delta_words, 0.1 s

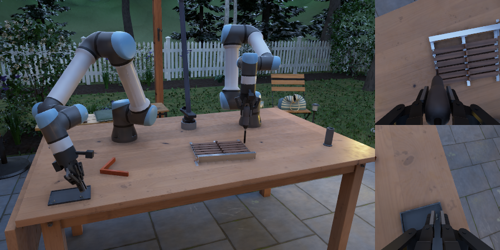R -395 555 925, 35 93 -8, 6 -10 -99, 9. L 311 407 1408, 1 100 -4, -100 1 2, 34. Camera 612, 0 32 95, 100 -1 0

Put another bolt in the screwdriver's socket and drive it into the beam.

R right 0 open 1 L right 1 down 3 tipaway 0 close 10
